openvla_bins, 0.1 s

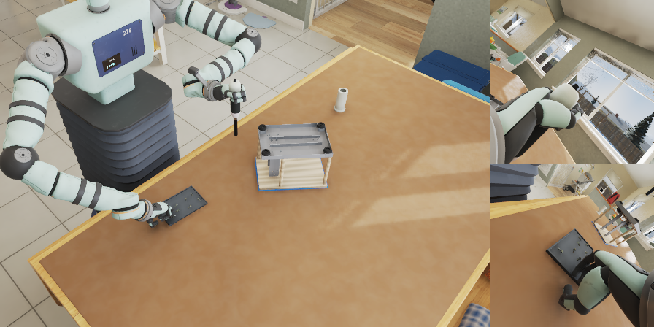R -267 187 1385, -1 69 72, 77 -45 44, 10, tips 15 25 90, 14 59 93, 5 36 62. L -17 -169 1200, 25 60 -76, -96 27 -10, 0, tips 30 -52 87, 16 -28 65, 5 -27 63. Base. Camera 1892, 1 -69 -72

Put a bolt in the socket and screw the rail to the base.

122 133 123 128 128 128 17 128 128 128 128 127 128 128 128 128 128 128 128 128 128 128 0 128 128 128 128 128 128 128 128 128 128 128 128
